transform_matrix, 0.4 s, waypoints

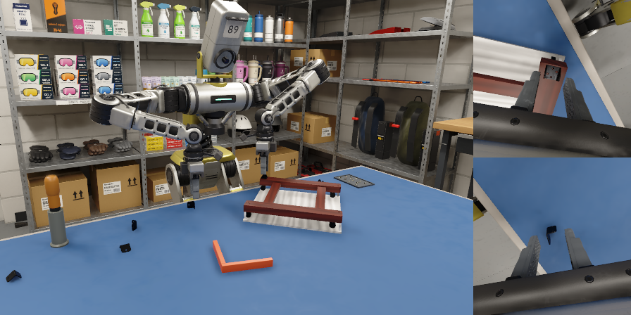R 316 -232 59, 0 0 -100, 97 -26 0, 37. L 299 80 92, 2 3 -100, -69 73 1, 35. Base. Camera 1376 -726 507, -82 51 -26, 53 85 1
right matrix: 0.261 0.965 0.001 0.316 0.965 -0.261 0.003 -0.232 0.004 0.000 -1.000 0.059; gripper: 0.037
left matrix: -0.728 -0.686 0.019 0.299 -0.685 0.728 0.027 0.080 -0.032 0.006 -0.999 0.092; gripper: 0.035
base: 0.000 0.000 0.000

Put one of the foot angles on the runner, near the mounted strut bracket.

left matrix: -0.728 -0.685 0.019 0.298 -0.685 0.728 0.027 0.079 -0.032 0.007 -0.999 0.119
